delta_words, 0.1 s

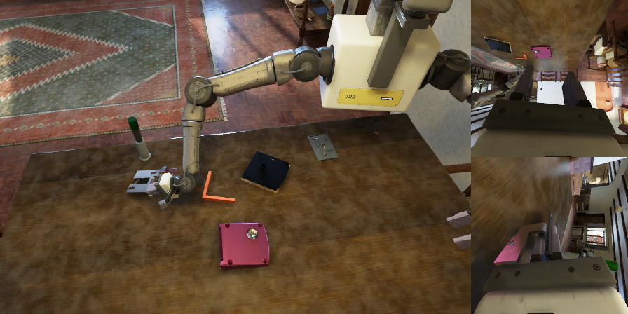R -336 1016 676, -93 37 8, -36 -93 9, 3. L 565 762 369, -64 77 6, -20 -9 -98, 52. Base. Camera 1095, -1 77 63, 100 1 0

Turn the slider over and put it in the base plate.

R left 2 up 38 near 1 tipaway 0 close 2 L left 1 B500500500
